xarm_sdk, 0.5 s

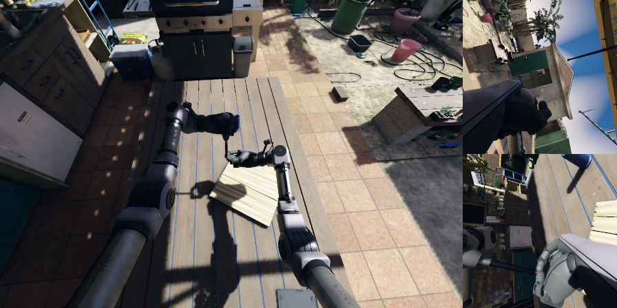R 553 23 971, -38 90 20, 65 42 -63, 0, tips 16 41 108, 21 53 109, 5 44 66, -12 41 59, -28 39 54. L 568 -11 1163, -77 -51 39, -51 85 11, 0, tips 35 -63 103, 21 -37 69, 5 -36 68, -11 -32 63, -26 -33 57. Base. Head 0 60. Camera 226 0 1584, 50 0 -87, 0 -100 0
right.set_servo_cartesian([552.6, 23.2, 971.0, -72.2, -48.6, 9.5])
right.set_gripper_position(0)
right.move_thumb(16.1, 41.5, 107.7)
right.move_index(21.4, 52.9, 108.6)
right.move_middle(5.0, 44.0, 66.1)
right.move_ring(-11.6, 41.5, 58.9)
right.move_little(-27.5, 39.5, 53.7)
left.set_servo_cartesian([568.3, -10.9, 1162.6, 15.4, -66.2, 16.8])
left.set_gripper_position(0)
left.move_thumb(35.1, -62.8, 103.4)
left.move_index(21.1, -37.0, 69.0)
left.move_middle(5.0, -36.0, 68.3)
left.move_ring(-10.7, -32.2, 63.0)
left.move_little(-26.0, -32.5, 57.2)
base.move(0.0, 0.0, 0.0)
head.move(-0.1, 60.0)

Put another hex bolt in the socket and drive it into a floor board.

right.set_servo_cartesian([553.0, 23.4, 972.0, -72.2, -48.7, 9.4])
right.move_thumb(16.8, 42.9, 106.9)
right.move_index(21.4, 50.1, 105.8)
right.move_middle(5.0, 44.5, 65.9)
right.move_ring(-11.6, 42.2, 58.5)
right.move_little(-27.6, 39.4, 53.7)
left.set_servo_cartesian([568.5, -11.0, 1163.1, 15.6, -66.4, 16.6])
left.move_thumb(34.4, -64.7, 102.1)
left.move_index(19.1, -44.9, 56.0)
left.move_middle(9.0, -43.0, 58.3)
left.move_ring(-8.7, -44.1, 55.4)
left.move_little(-25.0, -41.6, 48.3)
